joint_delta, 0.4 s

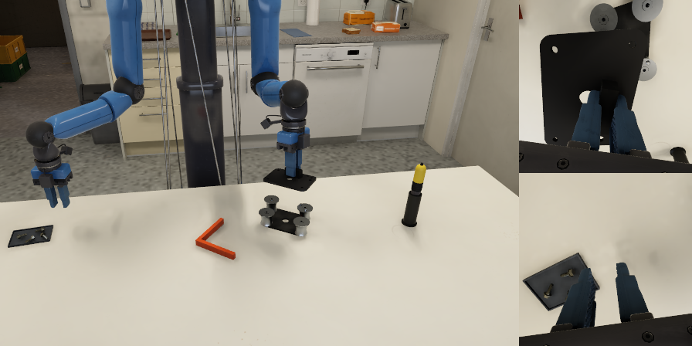R joints 43 -2 91 0 -90 -34, 331 -448 96, -1 1 -100, 16 99 1, 26. L joints 5 -4 113 0 -100 36, 435 243 205, 15 1 -99, -65 76 -9, 16. Torso joints 819. Base. Camera 1479 -25 802, -86 14 -49, 16 99 1

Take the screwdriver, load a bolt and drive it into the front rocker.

R519522457501523652500 L510465412502559586484
